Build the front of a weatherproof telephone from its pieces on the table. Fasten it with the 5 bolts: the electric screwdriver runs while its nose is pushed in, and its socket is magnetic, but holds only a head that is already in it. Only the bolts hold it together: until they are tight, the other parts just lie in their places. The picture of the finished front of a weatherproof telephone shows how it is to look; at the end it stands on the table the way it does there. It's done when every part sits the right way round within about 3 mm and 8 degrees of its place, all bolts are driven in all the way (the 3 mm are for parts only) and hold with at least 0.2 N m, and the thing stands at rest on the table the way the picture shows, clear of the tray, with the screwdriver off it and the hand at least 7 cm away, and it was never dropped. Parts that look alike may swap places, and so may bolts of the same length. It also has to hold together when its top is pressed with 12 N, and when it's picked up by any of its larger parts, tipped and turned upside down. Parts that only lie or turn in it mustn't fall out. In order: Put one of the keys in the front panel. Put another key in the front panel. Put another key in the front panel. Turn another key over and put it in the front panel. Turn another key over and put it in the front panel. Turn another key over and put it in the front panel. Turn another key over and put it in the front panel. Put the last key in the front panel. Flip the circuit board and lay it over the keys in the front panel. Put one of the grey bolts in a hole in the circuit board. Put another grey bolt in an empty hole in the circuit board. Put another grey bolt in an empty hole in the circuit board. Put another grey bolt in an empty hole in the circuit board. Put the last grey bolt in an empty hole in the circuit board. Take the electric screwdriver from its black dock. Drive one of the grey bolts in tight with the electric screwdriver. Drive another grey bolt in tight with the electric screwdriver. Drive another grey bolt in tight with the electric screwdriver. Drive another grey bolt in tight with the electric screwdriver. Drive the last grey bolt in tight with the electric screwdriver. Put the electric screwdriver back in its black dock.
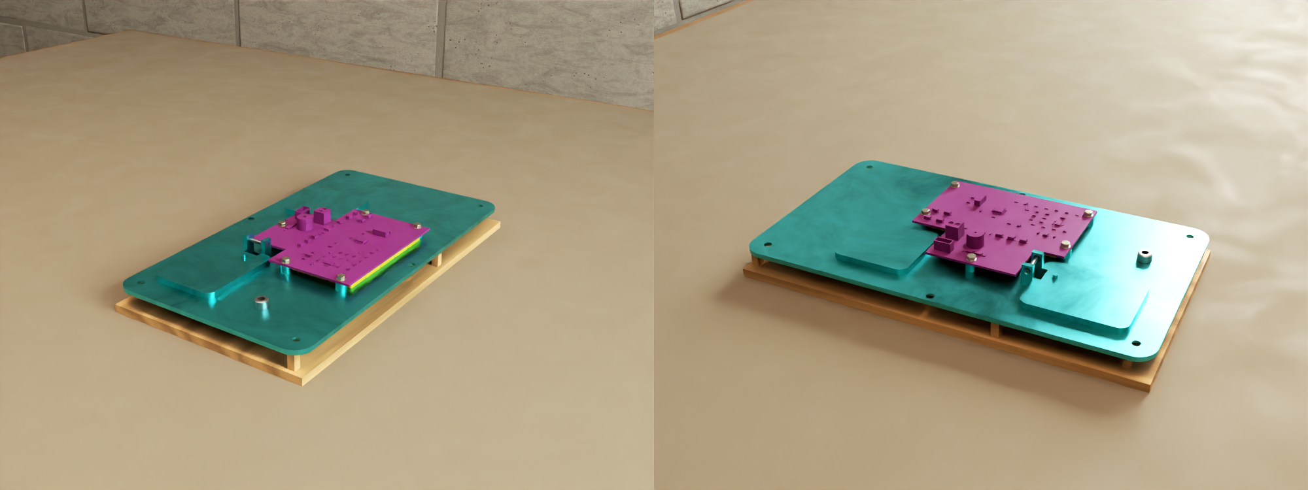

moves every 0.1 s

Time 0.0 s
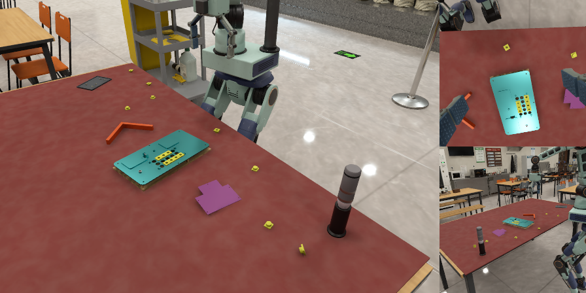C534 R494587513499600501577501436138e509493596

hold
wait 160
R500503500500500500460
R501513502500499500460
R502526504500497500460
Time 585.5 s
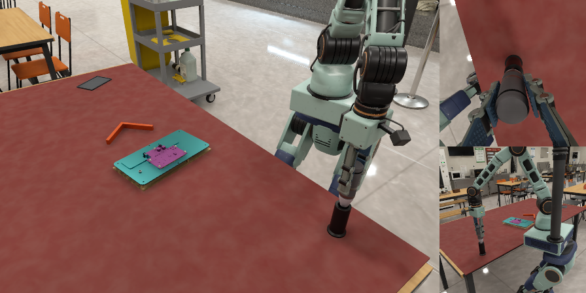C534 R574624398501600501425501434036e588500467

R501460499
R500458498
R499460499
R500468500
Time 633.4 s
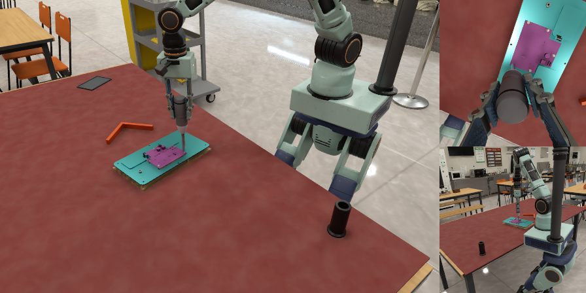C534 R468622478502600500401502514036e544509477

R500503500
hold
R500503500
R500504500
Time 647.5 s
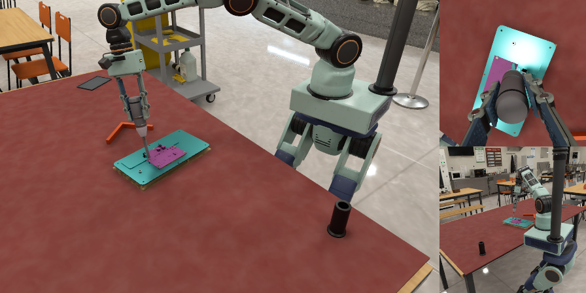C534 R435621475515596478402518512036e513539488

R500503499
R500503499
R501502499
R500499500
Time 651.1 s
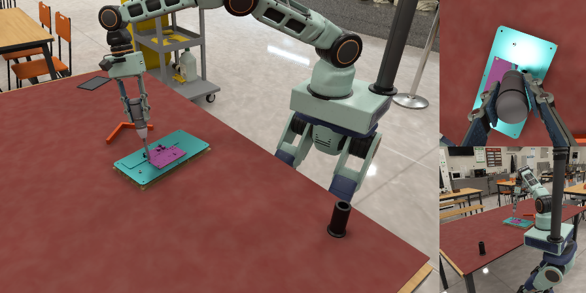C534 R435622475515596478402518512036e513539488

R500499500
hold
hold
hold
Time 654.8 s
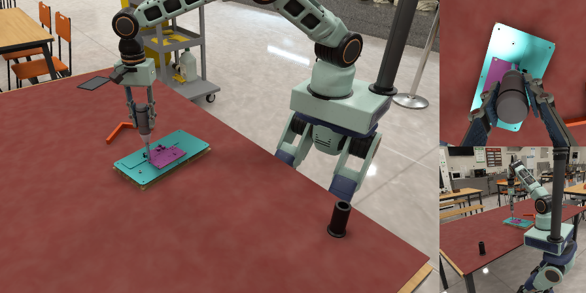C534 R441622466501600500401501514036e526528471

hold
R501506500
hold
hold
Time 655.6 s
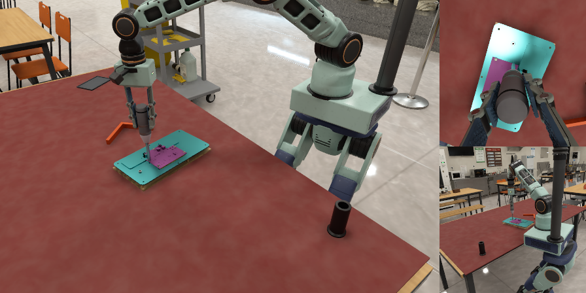C534 R441623466501600499401501514036e526529471

hold
hold
hold
hold
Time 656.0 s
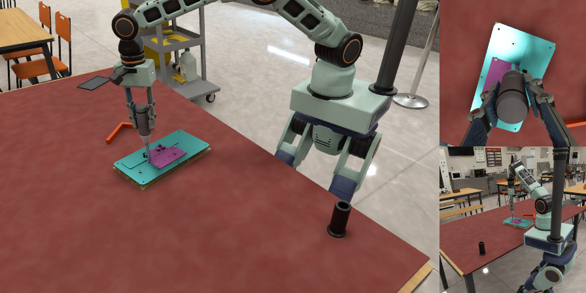C534 R441623466502600499401502514036e525529471

R501505500
hold
hold
R501505499
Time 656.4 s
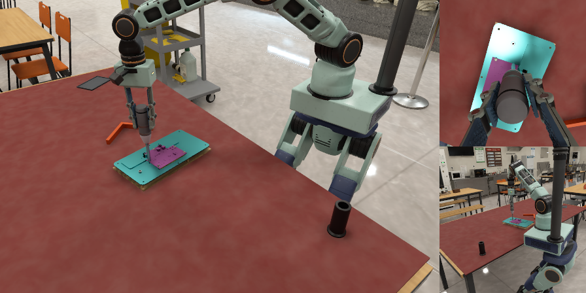C534 R441623466502600499401502514036e525529471

R501506500
hold
hold
hold
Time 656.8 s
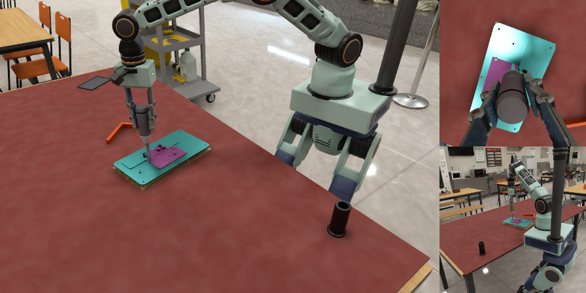C534 R441623466502600499401502514036e525529471

hold
hold
hold
hold
R501506500
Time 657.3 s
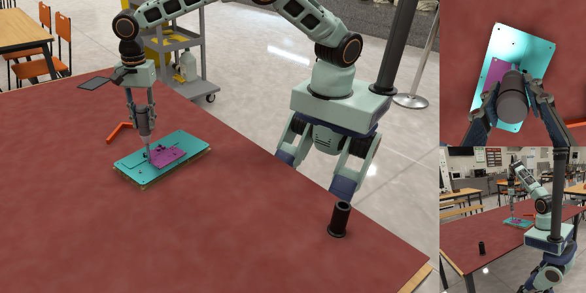C534 R441623466502600499401502514036e525529471

hold
hold
hold
hold
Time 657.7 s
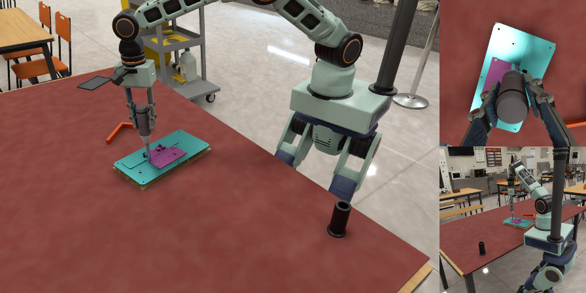C534 R441623466501600499401502514036e525529471

hold
hold
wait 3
Re498500505
hold
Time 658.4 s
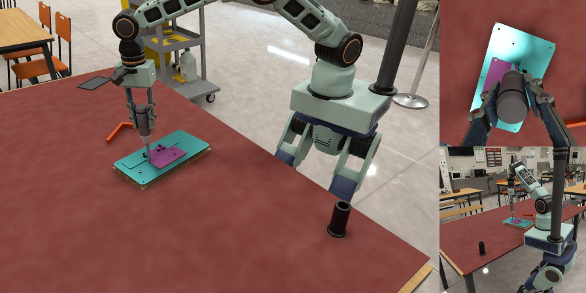C534 R441623466501600500401501514036e525529472

hold
hold
hold
R501503500
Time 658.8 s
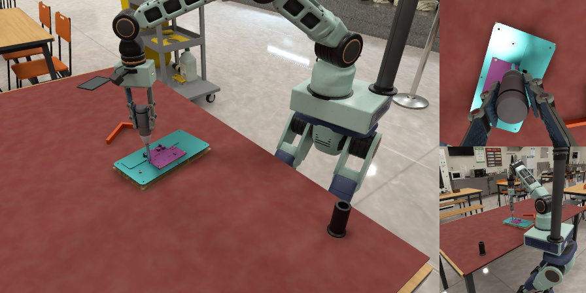C534 R441623466501600499401502514036e525528473

R501499500
R501495500
R501492499
R501487499
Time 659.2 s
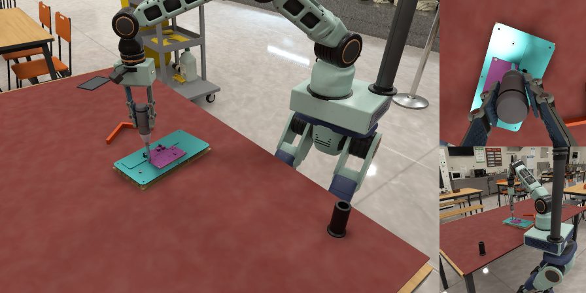C534 R441622466502600500401502515036e526528473

R501483500
R499488501
hold
hold
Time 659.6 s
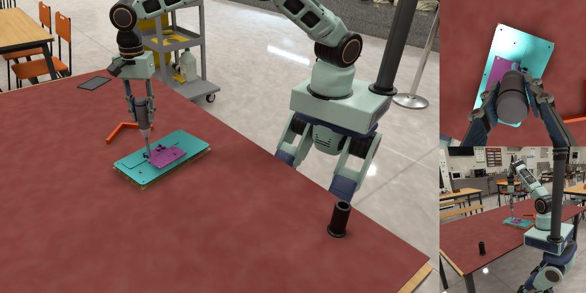C534 R441617466503600499401503515036e526527473

hold
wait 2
R500499501500500501500
hold
hold
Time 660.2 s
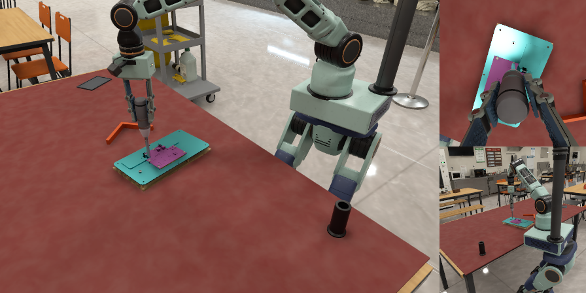C534 R441617466502600499401502515036e526526473

hold
hold
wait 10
R500494499
R500489499
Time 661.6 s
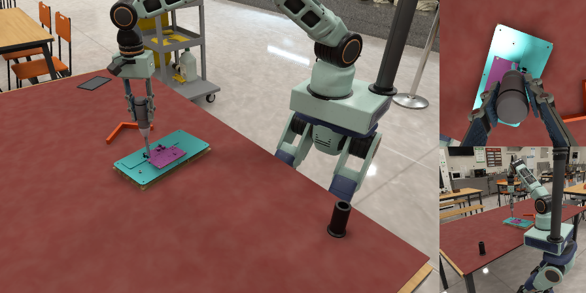C534 R441616466502600499401502515036e527526473

R500487500
R500489500
R500493500
hold
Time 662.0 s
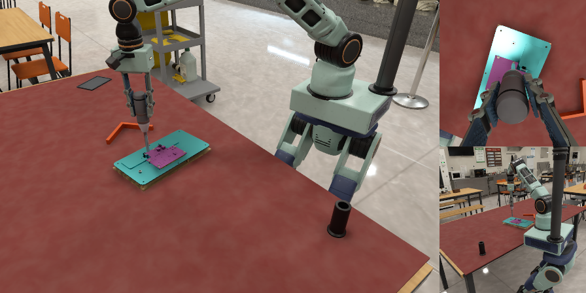C534 R441613466502600499401502515036e527525474

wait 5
B500498500
B498493500
R500498501 B497487500
B495480500
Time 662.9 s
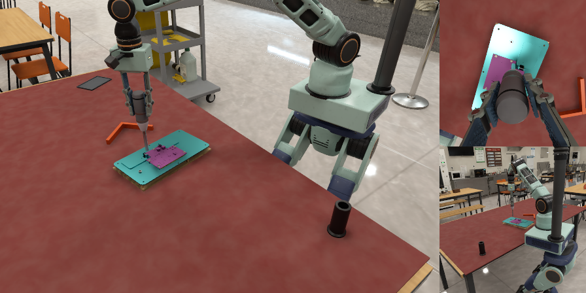C534 R439612468502600499401502515036e525525476

B494475500
B493471500
B492468500
B492466501
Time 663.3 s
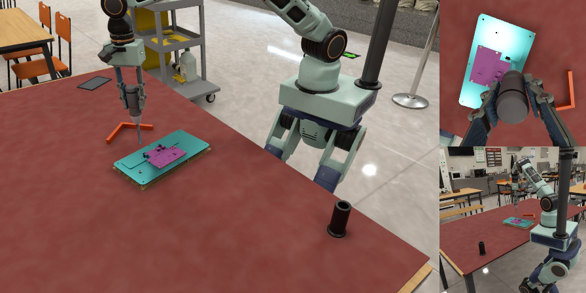C534 R432612479502600499401502515036e518525487

B492466501
B492468500
B493471500
B494474500
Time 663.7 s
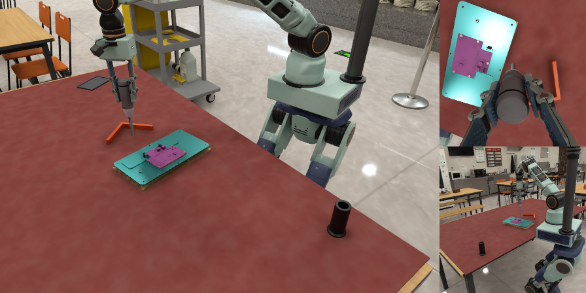C534 R423612491502600499401502514036e509525498

B495479500
B497486500
B498493500
hold
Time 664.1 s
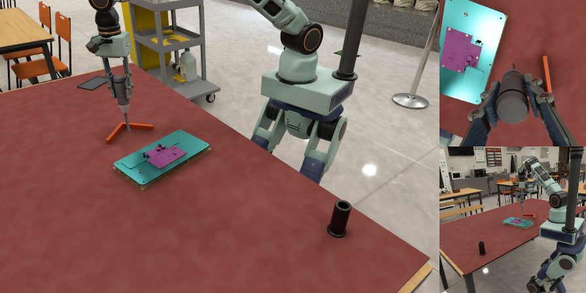C534 R419612496502600499401502514036e505525504

hold
hold
R500499500
hold
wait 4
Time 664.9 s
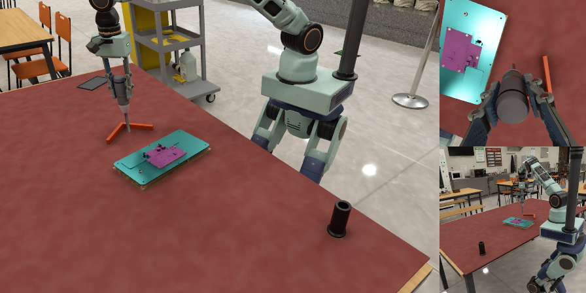C534 R419612496502600499401502514036e505525504

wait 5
R502499497500500499500
R505499490499500497500
R508500482498500496500
R512501475498500494500
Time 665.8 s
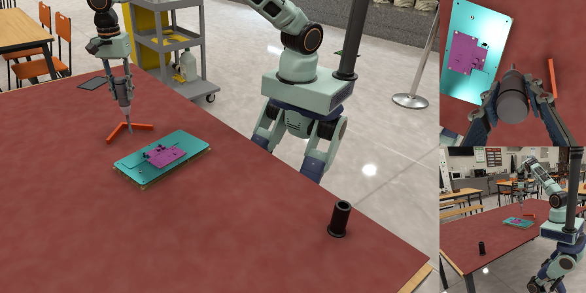C534 R421613492506600498401506514036e505527503

R515501472497500492500
R517499470497500491500
R517499470497500492500
R516500470497500492500
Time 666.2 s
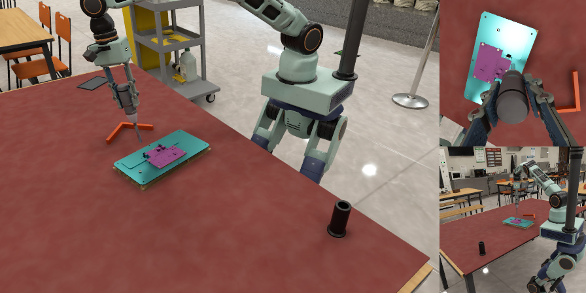C534 R428613479518598494403518514036e503531500

R515502471497500492500
R513504473497500492500
R512504478497500493500
R509505485498500495500
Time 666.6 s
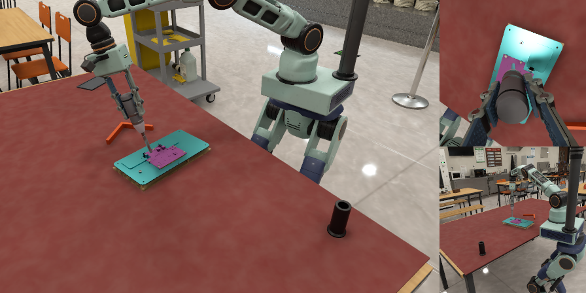C534 R434615467529595491406530513036e499538498

R505504492
R502502497499500499500
hold
hold
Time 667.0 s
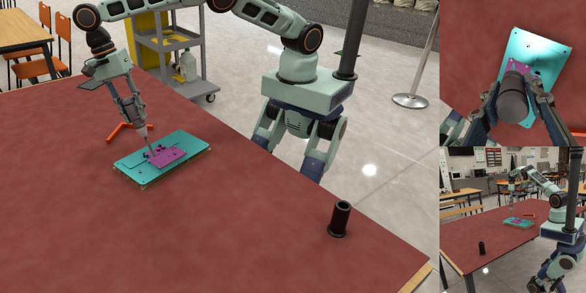C534 R435616465531594489406533513036e499539497

hold
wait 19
R501500499
R502502498
R502503497
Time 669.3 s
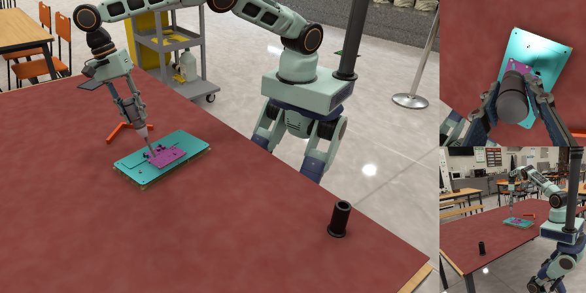C534 R436617465531594489406533513036e499539497

R502503498
R502503498
R502503498
R502503497
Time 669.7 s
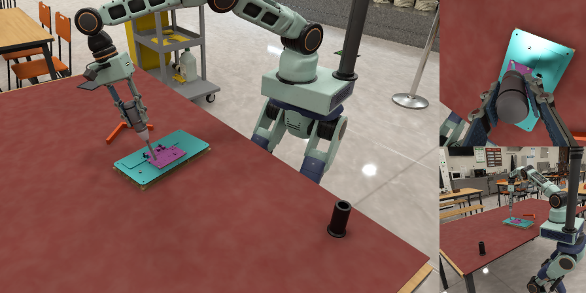C534 R436619464531594489406532513036e499539496

R502503497
R502503498
R502503498
R501503498
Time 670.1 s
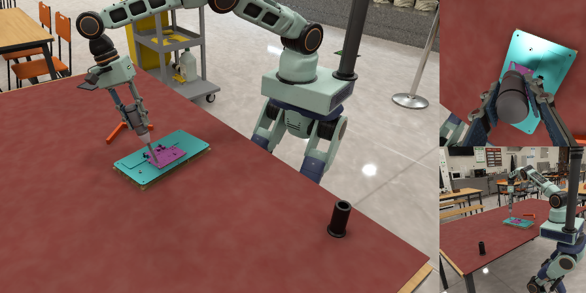C534 R437621463531594489406533513036e500539496

R501503499
R501503500
R501503500
R501502500
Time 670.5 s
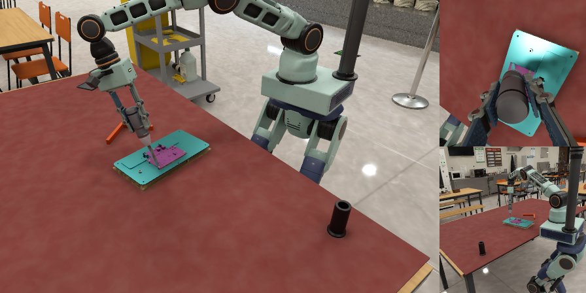C534 R437623462531594489406533513036e500539495

R501502500
R500499500
hold
hold
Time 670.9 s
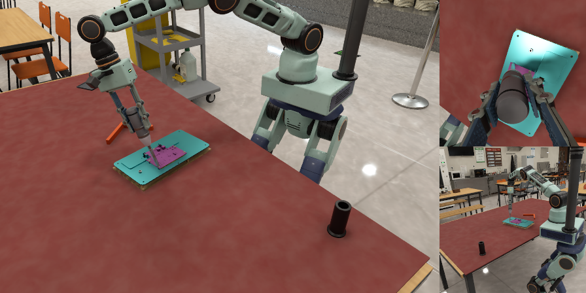C534 R438623462531594489406533513036e500539495

hold
hold
hold
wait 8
R501499501
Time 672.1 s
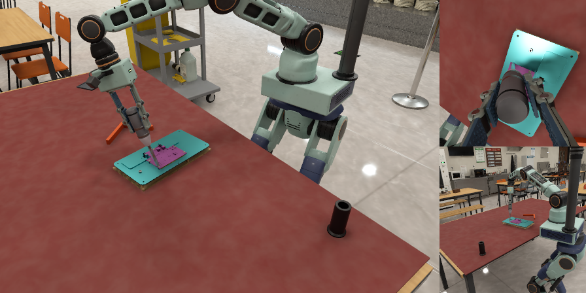C534 R438623462531594489406533513036e500539495

hold
R500499500
R499499499
R499499499
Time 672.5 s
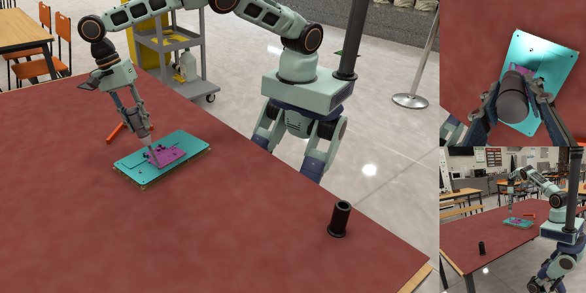C534 R438623462531594489406533513036e500539495

hold
R501498499
R501498500
R501499501
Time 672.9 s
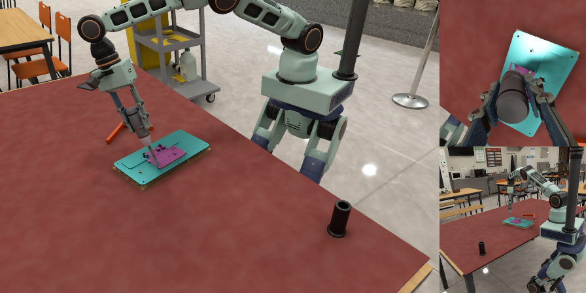C534 R438623462531594489406532513036e500539495

hold
R500500502
R500500501
R501501500
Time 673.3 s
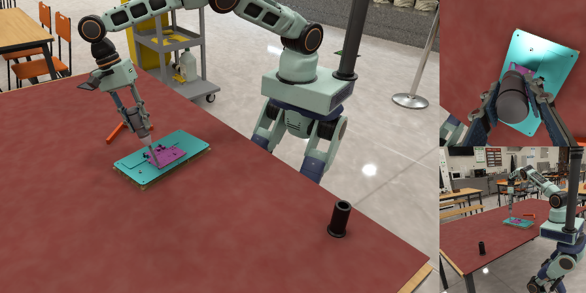C534 R438623463531594489406533513036e500539495

hold
R501502499
hold
R500499500
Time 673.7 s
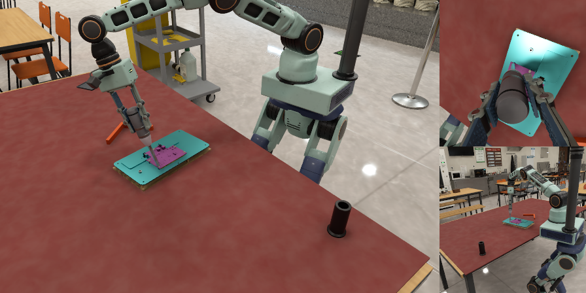C534 R438623463531594489406532513036e500539495

hold
hold
hold
hold
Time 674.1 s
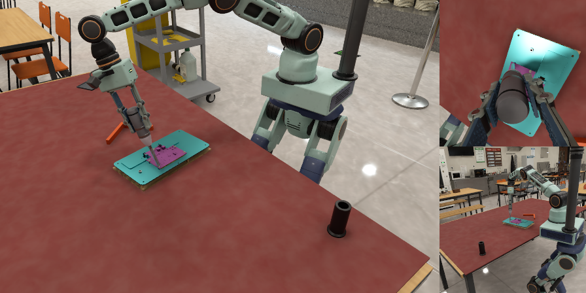C534 R438623463532594489406533513036e500539495

hold
hold
hold
hold
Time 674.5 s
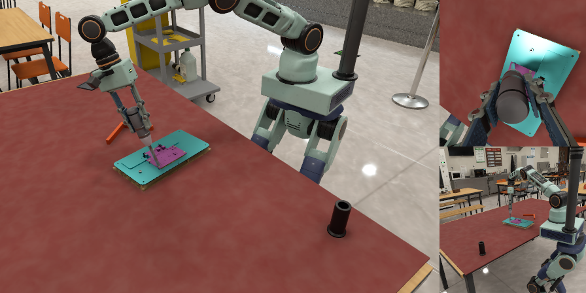C534 R438623463532594489406533513036e500539495

hold
hold
R503498499501500503500
R508497497502500506500
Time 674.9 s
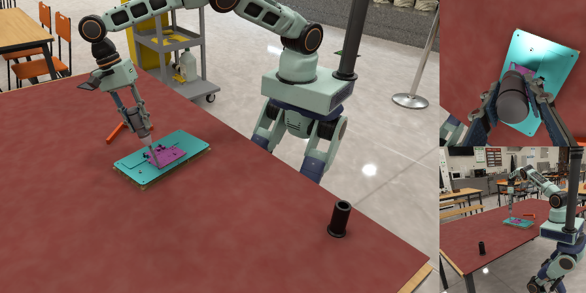C534 R438623462530595490406531513036e501537495

R512496495503500509500
R514495494504500511500
R516495494504500511500
R516496494504500511500
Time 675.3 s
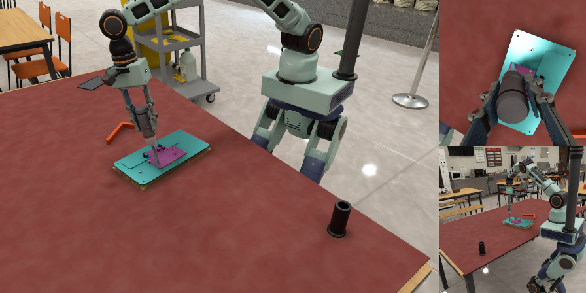C534 R444621460515599495402516514036e515525491

R514498496503500509500
R511498496502500507500
R507499498502500504500
R504499499501500502500
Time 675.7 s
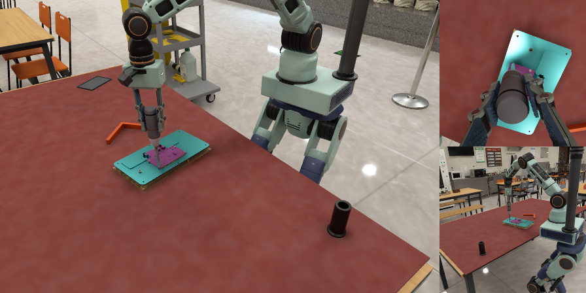C534 R449621458503600499401503514036e525518489

R501499500
R500499500
hold
hold
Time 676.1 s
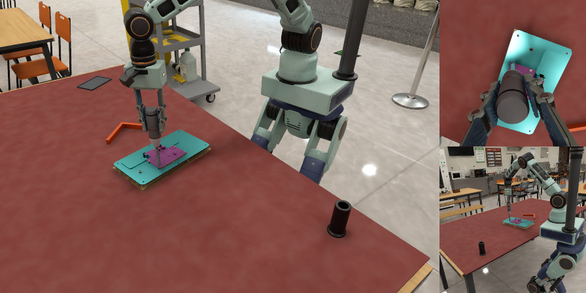C534 R450621458502600499401502514036e526518489

hold
hold
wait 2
R500501500
R500503500
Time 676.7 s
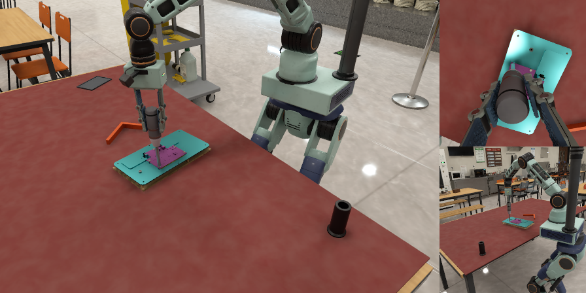C534 R450621458502600499401502514036e526518489

R500505500
R500505500
hold
R500504500
R500505500
